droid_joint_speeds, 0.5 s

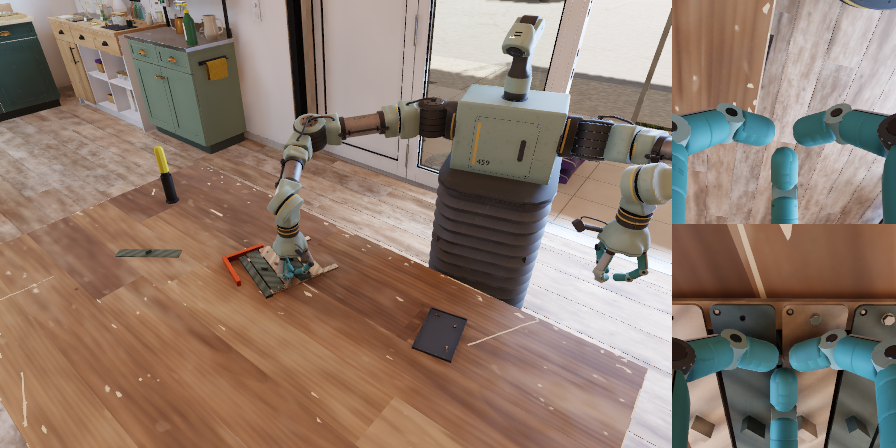R joints 84 63 -103 83 -115 85 -122, 492 -466 10, 0 0 -100, 47 -89 0, 9, tips 0 -13 133, 11 6 133, -11 6 133. L joints 112 64 -106 130 -114 104 -121, 369 295 173, 0 0 -100, -88 -47 0, 15, tips 0 15 132, 13 -8 133, -14 -8 133. Torso joints 296. Base. Camera 1307 92 844, -74 -38 -56, -44 90 -3

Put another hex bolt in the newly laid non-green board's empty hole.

[0.06, 0.02, 0.00, 0.05, -0.02, 0.06, 0.00, 0.89, 0.000, -0.005, 0.000, 0.005, 0.001, -0.001, -0.005, 0.002, 0.000, 0.00, 0.00, 0.00, 0.00, 0.00, 0.00, 0.00, 0.90, 0.000, 0.000, 0.000, 0.000, 0.000, 0.000, 0.000, 0.000, 0.000, 0.000, 0.000, 0.000, 0.000]
